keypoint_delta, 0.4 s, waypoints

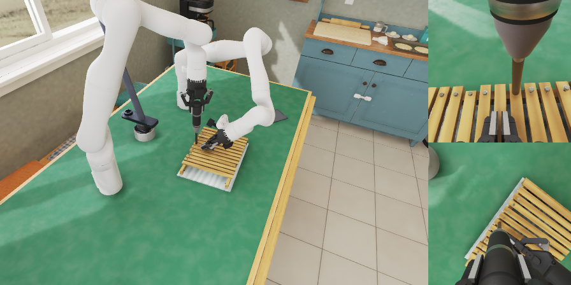R -39 641 911, 0 100 -1, 96 0 28, 36. L 5 817 870, -69 70 17, 33 10 94, 4. Camera 889, 4 67 74, 100 -5 0

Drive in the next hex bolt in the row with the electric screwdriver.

R500506499509500503490500497 L500506501501500503498500495
